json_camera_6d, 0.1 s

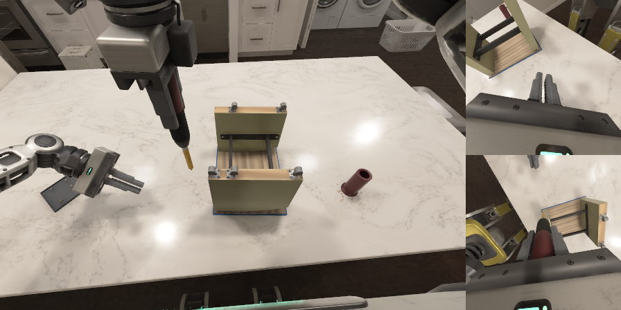R -87 -64 288, 0 60 80, 7 -80 60, 30. L -246 82 505, 84 44 31, -44 89 -7, 7. Base. Head -4 53. Camera 1308, 0 -60 -80
{"right": {"position": [-0.087, -0.064, 0.288], "rotation": [-0.997, -0.060, 0.043, 0.073, -0.795, 0.602], "gripper": 0.030}, "left": {"position": [-0.246, 0.082, 0.505], "rotation": [0.307, 0.075, -0.949, -0.442, 0.894, -0.072], "gripper": 0.007}, "base": [0.000, 0.000, 0.000], "head": [-0.069, 0.923]}

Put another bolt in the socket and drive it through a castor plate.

{"right": {"position": [-0.062, -0.083, 0.267], "rotation": [-0.997, -0.059, 0.045, 0.074, -0.795, 0.602], "gripper": 0.020}, "left": {"position": [-0.273, 0.082, 0.514], "rotation": [0.250, 0.328, -0.911, -0.580, 0.804, 0.131], "gripper": 0.008}, "base": [0.000, 0.000, 0.000], "head": [-0.069, 0.922]}
